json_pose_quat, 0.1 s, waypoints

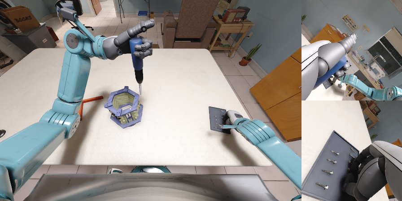R 384 -404 1, 5 -10 -99, 89 -45 9, 2, tips 18 35 107, 18 60 108, 6 44 74. L 406 11 381, -77 -63 2, -63 77 4, 0, tips 67 -94 80, 22 -46 81, 5 -42 78. Base. Head 0 55. Camera 167 0 526, 57 0 -82, 0 -100 0
{"right": {"position": [0.384, -0.404, 0.001], "rotation": [0.055, 0.851, 0.522, -0.005], "gripper": 0.002, "thumb": [0.018, 0.035, 0.107], "index": [0.018, 0.060, 0.108], "middle": [0.006, 0.044, 0.074]}, "left": {"position": [0.406, 0.011, 0.381], "rotation": [0.676, 0.249, -0.655, 0.227], "gripper": 0.000, "thumb": [0.067, -0.094, 0.080], "index": [0.022, -0.046, 0.081], "middle": [0.005, -0.042, 0.078]}, "base": [0.000, 0.000, 0.000], "head": [0.002, 0.961]}

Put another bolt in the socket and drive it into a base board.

{"right": {"position": [0.383, -0.404, -0.002], "rotation": [0.053, 0.852, 0.520, -0.004], "index": [0.019, 0.060, 0.108], "middle": [0.006, 0.045, 0.073]}, "left": {"position": [0.405, 0.011, 0.381], "rotation": [0.673, 0.248, -0.659, 0.227], "thumb": [0.063, -0.096, 0.080], "index": [0.023, -0.046, 0.076], "middle": [0.005, -0.043, 0.073]}, "head": [0.005, 0.959]}
